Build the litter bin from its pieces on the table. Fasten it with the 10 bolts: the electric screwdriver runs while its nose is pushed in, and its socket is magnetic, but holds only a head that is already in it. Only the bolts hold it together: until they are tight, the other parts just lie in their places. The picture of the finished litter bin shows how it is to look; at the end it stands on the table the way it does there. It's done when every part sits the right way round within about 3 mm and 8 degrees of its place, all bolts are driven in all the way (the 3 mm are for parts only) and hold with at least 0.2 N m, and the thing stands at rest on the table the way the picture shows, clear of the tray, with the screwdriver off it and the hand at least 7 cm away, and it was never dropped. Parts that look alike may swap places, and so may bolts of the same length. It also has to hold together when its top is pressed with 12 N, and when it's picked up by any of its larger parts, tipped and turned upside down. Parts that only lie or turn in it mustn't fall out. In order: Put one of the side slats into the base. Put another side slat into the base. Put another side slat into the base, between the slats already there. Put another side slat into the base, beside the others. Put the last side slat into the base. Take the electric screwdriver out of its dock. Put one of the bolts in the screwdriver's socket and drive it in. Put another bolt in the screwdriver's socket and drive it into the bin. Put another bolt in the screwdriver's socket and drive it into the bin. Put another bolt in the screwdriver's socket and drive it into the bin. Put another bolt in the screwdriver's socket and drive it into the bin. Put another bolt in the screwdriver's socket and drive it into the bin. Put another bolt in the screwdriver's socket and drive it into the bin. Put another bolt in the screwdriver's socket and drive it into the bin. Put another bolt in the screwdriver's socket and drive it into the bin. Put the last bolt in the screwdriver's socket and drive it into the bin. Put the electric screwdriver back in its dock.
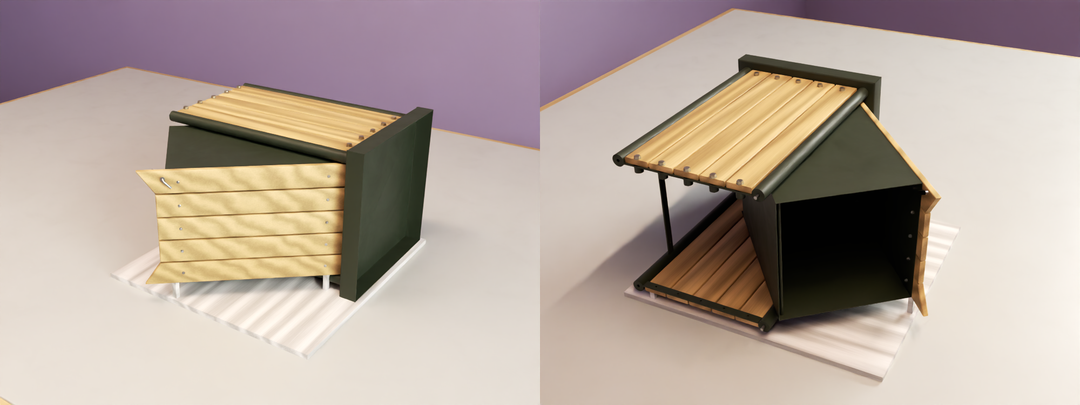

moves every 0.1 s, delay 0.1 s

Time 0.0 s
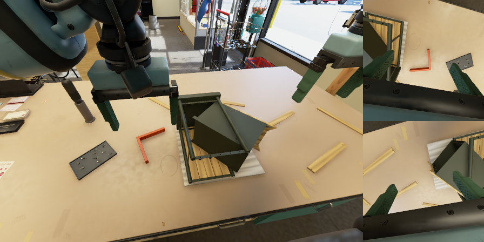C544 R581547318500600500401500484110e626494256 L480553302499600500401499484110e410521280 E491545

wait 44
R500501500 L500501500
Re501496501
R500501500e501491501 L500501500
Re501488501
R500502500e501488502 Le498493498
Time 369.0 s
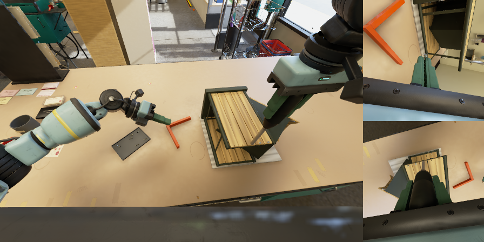C552 R554561303500600501401500487036e625521273 L488609333587550500546419463002e391581275 E500552

L516489499530513485500
L517489499531511485500
L517489499532509486500
R500504500 L516489499532508486500
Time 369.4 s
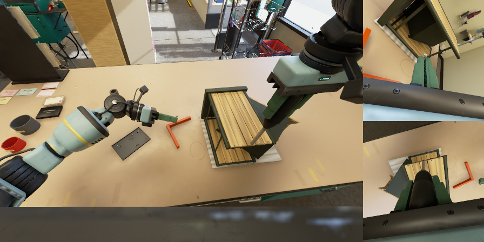C552 R554561303500600501401500487036e625521273 L495604333596529499518439423002e397591272 E500552

L515490499533506485500
L515492500533504485500
R501503499 L520493499528502488500
L528493498518501492500
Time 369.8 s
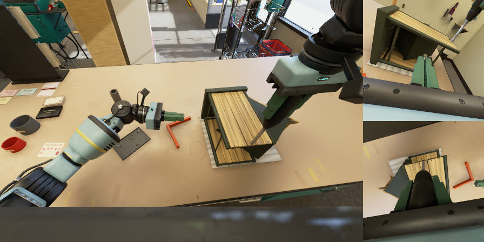C552 R554561303500600501401500488036e625521273 L502600333600508499501482402002e407600268 E500552

L530495499509501496500
R500503500 L523497500504500498500
L513498500
L505500500
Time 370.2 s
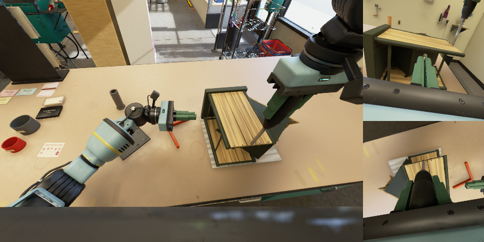C552 R554561303499600501401500487036e625521273 L514598333600499499499500400002e417604269 E500552

R500503499
hold
L500500500
R500503500
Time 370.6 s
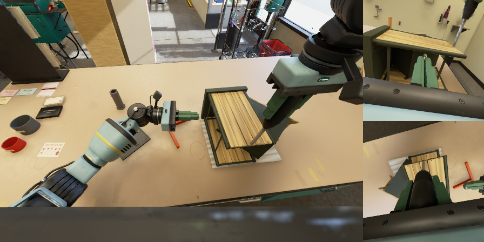C552 R554561303500600501401500487036e625521273 L515598333600499499499500400002e417604270 E500552

hold
hold
hold
R501504500
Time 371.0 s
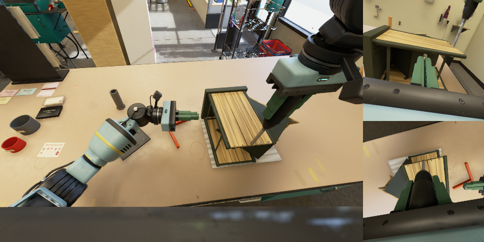C552 R554561303500600501401500486036e625521273 L515598333600500499499500400002e417604269 E500552

hold
R500503499
R500503499
hold
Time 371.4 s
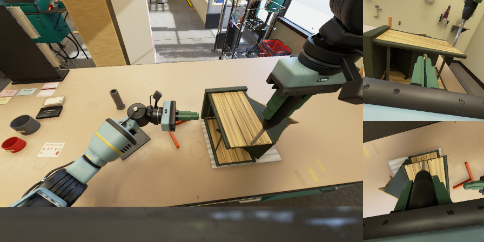C552 R554562303500600501401500487036e625521273 L515598333600500499499500400002e417604270 E500552

R500504499
hold
hold
hold
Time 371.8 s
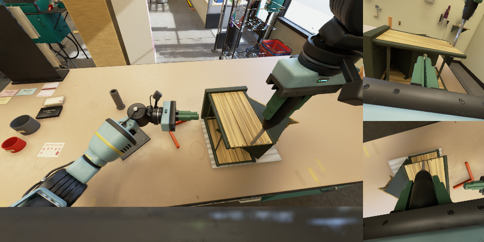C552 R554562303500600501401500487036e625521273 L515598333600500499499500400002e417604270 E500552

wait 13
R501501499
R501497500
R500494500
R499491499
R500483499
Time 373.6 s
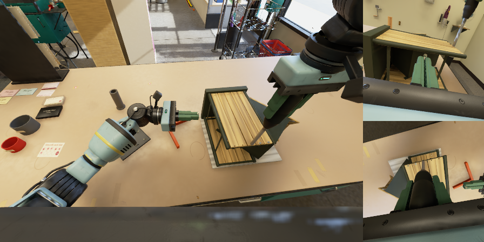C552 R554560303500600501401500487036e624520273 L515598333600500499499500400002e417604269 E500552

R499478501
R491478508
R481480517
R470487524
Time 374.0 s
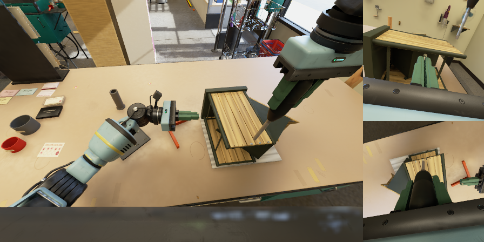C552 R553553304499600501401499487036e622517275 L515598333600500499499500400002e417604270 E500552

R462494528
R460499530
R461500531e461493523
R462500531
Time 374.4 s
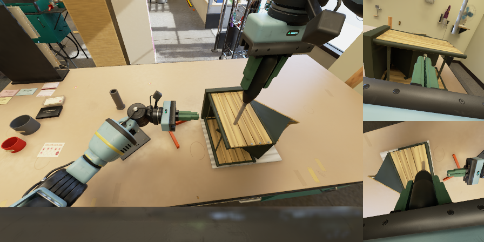C552 R538549315500600500401500487036e607514286 L515598333600500499499500400002e417604269 E500552

R462498529
R464498527
R468497524
R476498518
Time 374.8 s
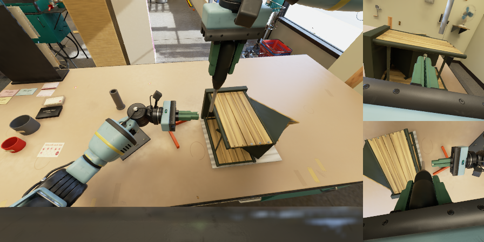C552 R521549328500600500401500487036e589512294 L515598333600500499499500400002e417604269 E500552

R485499512
R493499506
R498499502
hold
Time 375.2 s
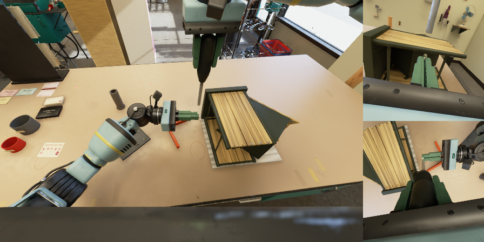C552 R514548334500600500401500487036e579512297 L515598333600500499499500400002e417604269 E500552

hold
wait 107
L500500500500500500508
L499496501
L499490502
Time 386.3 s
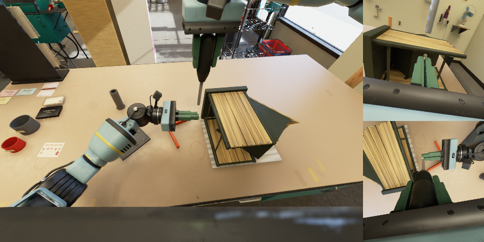C552 R514549334500600500401500487036e579512297 L515598333600500499499500400002e417604269 E500552

L499485502
L499482502
L499484502
L500488501
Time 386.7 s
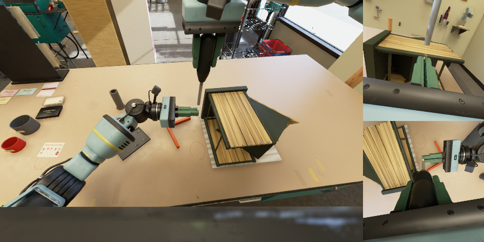C552 R514549334500600500401500487036e579512297 L514592334600500499499500400002e416602271 E500552

L500491500
L500492500
L500493500
L500493499
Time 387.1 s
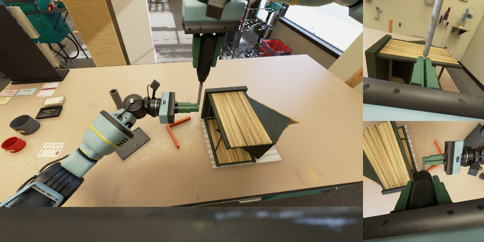C552 R514548334499600500401499487036e579512297 L514588334600500499499500400002e415600273 E500552

L500494499500500499508
L501495500
L500496501
L500497501
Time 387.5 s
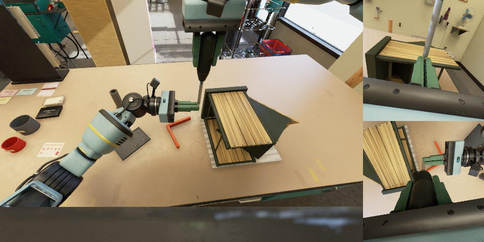C552 R514548334500600500401500487036e579512297 L514586334600500499499500400003e415600273 E500552

hold
hold
L501497499
hold
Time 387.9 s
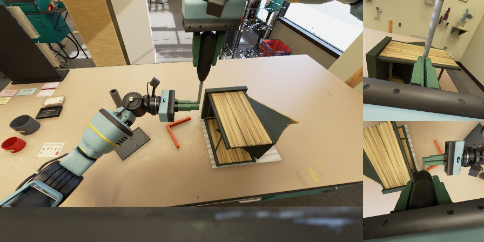C552 R514547334500600501401500487036e579511297 L514586334600500499499500400003e415599273 E500552

R500503500500501500500
L500497500
L499499500
L499501500
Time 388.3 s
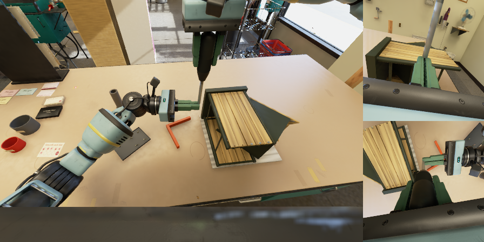C552 R514548334500600501401500488036e579511297 L514586334600500499499500400002e415599273 E500552

hold
L500500500
hold
hold
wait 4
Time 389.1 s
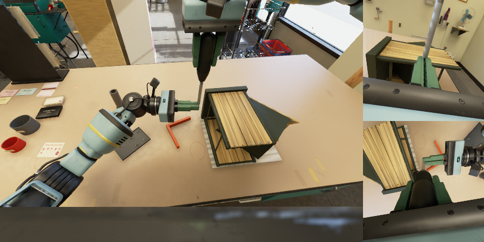C552 R514548334499600501401500488036e579512297 L514587334600500499499500400002e415600273 E500552

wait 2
L500499500500500500514
L500500500500500500507
hold
L500503499
hold
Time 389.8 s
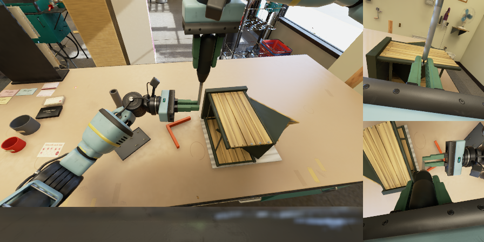C552 R514549334500600501401500488036e579512297 L514586334600500499499500400010e415600273 E500552

L497503500
L491504500
R503498497 L480508500
R507499493 L470512500500500501500
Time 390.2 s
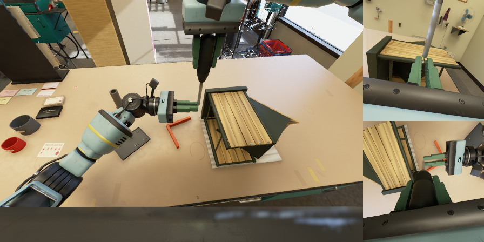C552 R514549334500600501401500488036e579512297 L512587334600500499499500400009e414600272 E500552

R515499485e521497493 L463517499497500510500
R524500475 L459521498493500523500
R531501469 L456523498491499531500
R535502467 L455526499491497533500e460458507
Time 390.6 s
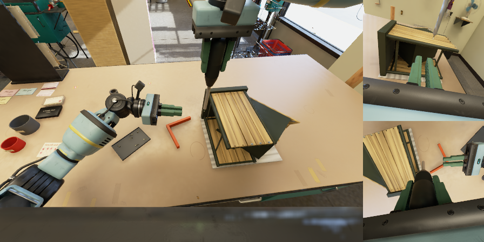C552 R520549327500600501401500488036e589511294 L497594333599517499500495400009e401595270 E500552

R536502466 L454528499491495533500
R535501465 L452527498492494533500
R534501467 L451525497492494534500
R534500470e534503475 L451522497493493534500
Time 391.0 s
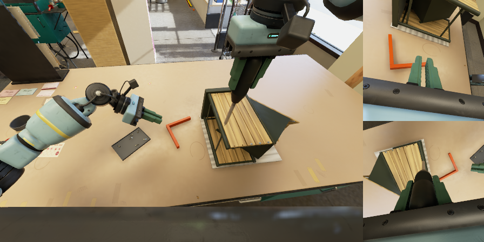C552 R537550311499600501401500488036e610514284 L474608333575567500515483403009e385576273 E500552

R527500476 L450522498494492533500
R516499483 L449521498495491533500
R507498492 L451521499497491533500
R502499497 L455523500498491533500
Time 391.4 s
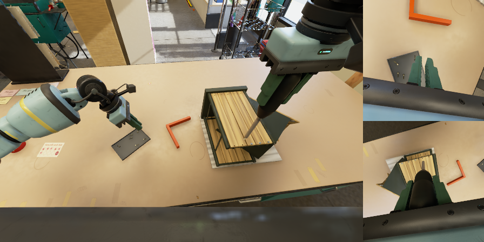C552 R547551302499600501401500488036e618515278 L454615331539592500533486407009e382569275 E500552

L466527500498493527500
L478532499499496516500
L489530498500498507500
L495521498
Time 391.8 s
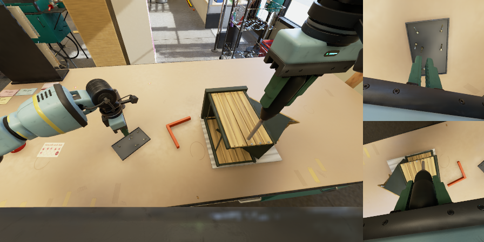C552 R548551302500600501401500488036e619515277 L438629331501600499546499411009e384569276 E500552

L499511499
hold
L501500500
hold
